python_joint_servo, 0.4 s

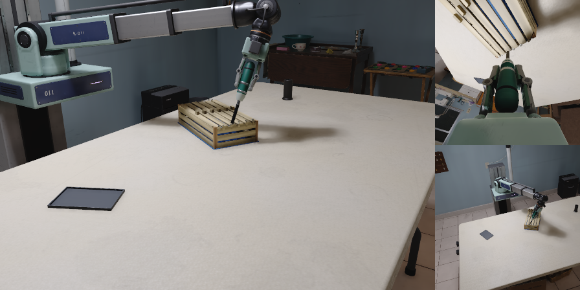R joints -20 96 172 172 -19 -110 80, 774 189 189, -13 -37 -92, 89 37 -27, 30. Torso joints 580. Base. Camera 1405 -873 449, -53 77 -35, 82 57 -1
arm.servo_j([-0.343, 1.681, 0.172, 0.172, -0.329, -1.926, 1.405])
arm.gripper.move(0.030)
torso.move(0.580)
base.move(0.000, 0.000, 0.000)

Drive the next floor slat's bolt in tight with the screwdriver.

arm.servo_j([-0.295, 1.727, 0.158, 0.158, -0.189, -1.847, 1.382])
arm.gripper.move(0.000)
